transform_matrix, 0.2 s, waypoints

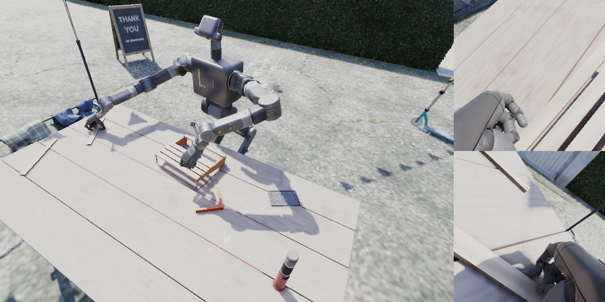R 598 -521 -2, 0 -1 -100, 72 -70 0, 27, tips 16 18 107, 16 76 108, 6 43 74, -10 40 66, -21 39 60. L 481 261 124, -29 -14 -95, -93 28 25, 22, tips 17 -21 106, 17 -72 108, 6 -44 74, -10 -40 66, -21 -39 60. Base. Camera 1064 916 948, -61 -46 -65, -64 77 5
right matrix: 0.695 0.719 -0.003 0.598 0.719 -0.695 -0.006 -0.521 -0.006 0.002 -1.000 -0.002; gripper: 0.027; thumb: 0.016 0.018 0.107; index: 0.016 0.076 0.108; middle: 0.006 0.043 0.074; ring: -0.010 0.040 0.066; little: -0.021 0.039 0.060
left matrix: -0.231 -0.928 -0.292 0.481 -0.951 0.279 -0.136 0.261 0.208 0.247 -0.947 0.124; gripper: 0.022; thumb: 0.017 -0.021 0.106; index: 0.017 -0.072 0.108; middle: 0.006 -0.044 0.074; ring: -0.010 -0.040 0.066; little: -0.021 -0.039 0.060
base: 0.000 0.000 0.000

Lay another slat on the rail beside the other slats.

right matrix: 0.696 0.718 -0.003 0.598 0.718 -0.696 -0.006 -0.522 -0.006 0.002 -1.000 -0.002; gripper: 0.021; thumb: 0.017 0.022 0.107; index: 0.016 0.071 0.108; ring: -0.010 0.041 0.065; little: -0.021 0.039 0.059
left matrix: -0.231 -0.928 -0.293 0.481 -0.951 0.279 -0.136 0.261 0.208 0.247 -0.946 0.125; gripper: 0.021; thumb: 0.017 -0.022 0.106; index: 0.016 -0.072 0.108
